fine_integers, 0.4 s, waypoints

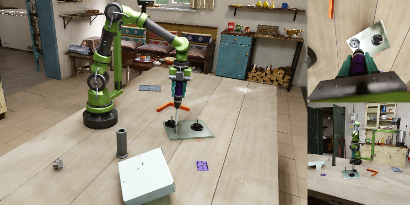R 354 115 937, 0 -1 -100, 96 27 0, 37. Camera 668 -895 1361, -36 84 -41, 91 41 4
35416,11480,93676,18878,24985,-133,3703

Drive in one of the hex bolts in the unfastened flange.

35125,11491,93359,18878,25094,110,2745
